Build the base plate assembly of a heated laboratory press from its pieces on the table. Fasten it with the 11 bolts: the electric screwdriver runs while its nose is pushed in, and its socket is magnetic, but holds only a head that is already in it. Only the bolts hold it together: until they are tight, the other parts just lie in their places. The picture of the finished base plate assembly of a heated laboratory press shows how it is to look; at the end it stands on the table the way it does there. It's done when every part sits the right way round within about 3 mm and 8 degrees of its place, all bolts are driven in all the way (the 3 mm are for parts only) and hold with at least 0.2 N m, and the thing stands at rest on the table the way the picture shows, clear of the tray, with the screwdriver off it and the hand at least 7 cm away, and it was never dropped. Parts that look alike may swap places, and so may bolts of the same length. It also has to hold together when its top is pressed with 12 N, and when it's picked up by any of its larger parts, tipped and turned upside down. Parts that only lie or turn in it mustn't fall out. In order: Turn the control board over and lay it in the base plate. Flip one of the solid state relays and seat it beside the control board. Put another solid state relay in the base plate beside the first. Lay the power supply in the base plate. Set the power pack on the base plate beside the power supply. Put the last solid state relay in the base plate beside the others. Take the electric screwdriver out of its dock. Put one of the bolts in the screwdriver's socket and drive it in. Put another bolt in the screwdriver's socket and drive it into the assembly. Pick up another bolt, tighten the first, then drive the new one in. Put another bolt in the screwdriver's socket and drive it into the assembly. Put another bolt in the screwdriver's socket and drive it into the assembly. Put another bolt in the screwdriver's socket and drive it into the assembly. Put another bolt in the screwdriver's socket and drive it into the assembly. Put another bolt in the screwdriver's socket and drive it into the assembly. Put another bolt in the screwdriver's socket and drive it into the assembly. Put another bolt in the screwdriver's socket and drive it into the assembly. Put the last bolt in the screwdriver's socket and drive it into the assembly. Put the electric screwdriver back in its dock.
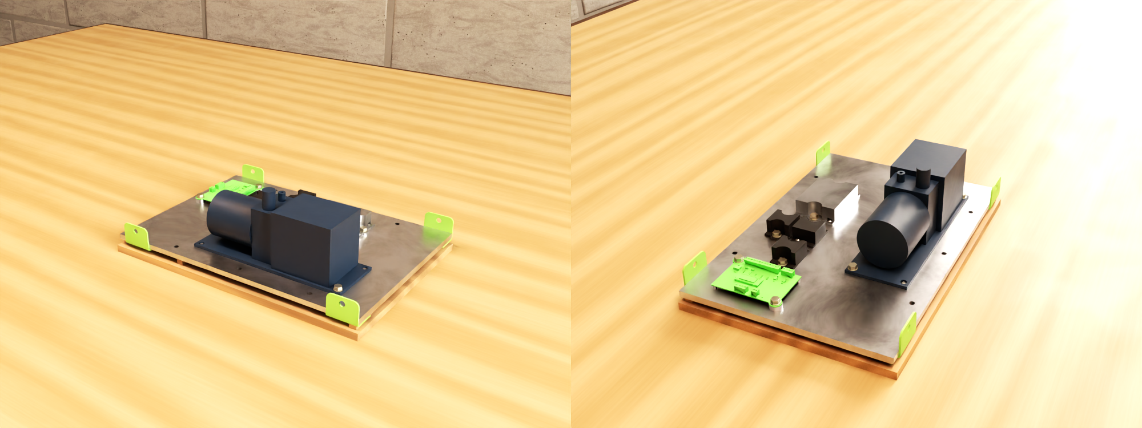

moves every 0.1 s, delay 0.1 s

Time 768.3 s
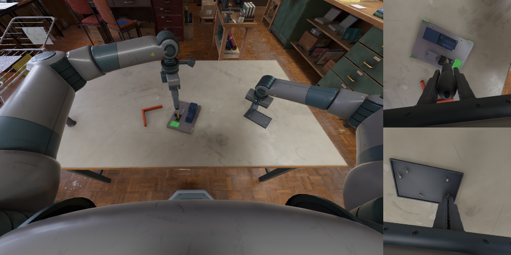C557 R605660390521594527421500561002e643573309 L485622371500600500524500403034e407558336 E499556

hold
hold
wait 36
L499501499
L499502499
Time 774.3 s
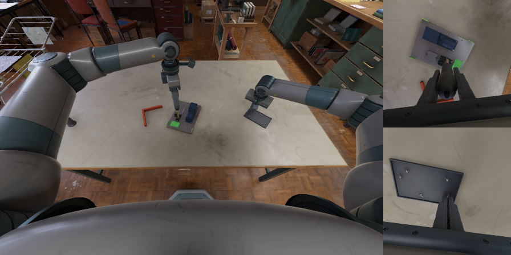C557 R594657386521594527421500561002e632571305 L474620366500600500524500403034e397556331 E499556

hold
hold
hold
hold
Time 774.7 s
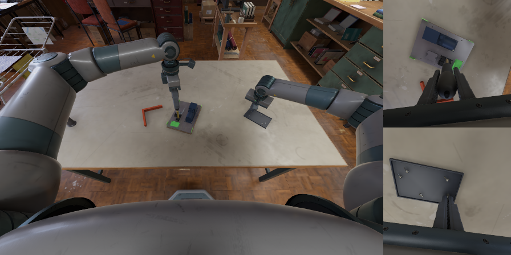C557 R594657386521594527421500561002e632571305 L474621366500600500524500403034e397556331 E499556

hold
hold
L499504499
hold
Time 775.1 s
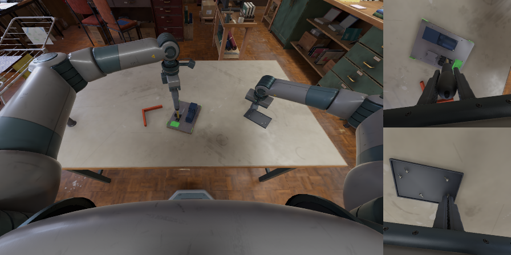C557 R594657386521594527421500561002e632571305 L474621366500600500524500403034e397556331 E499556

hold
hold
hold
hold
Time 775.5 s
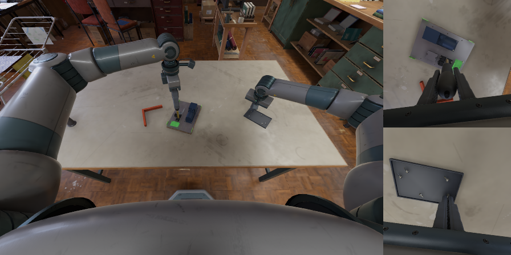C557 R594657386521594527421500561002e632571305 L474621366500600500525500403034e397556331 E499556

hold
Le503518499
hold
hold
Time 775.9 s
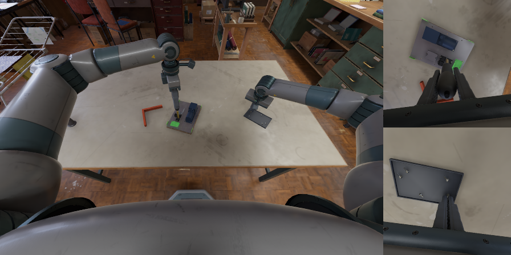C557 R594658386521594527421500561002e632571305 L474621366500600500524500403034e397557331 E499556

hold
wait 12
R499499500
R499494499 L499499499
R499486499 L499494499
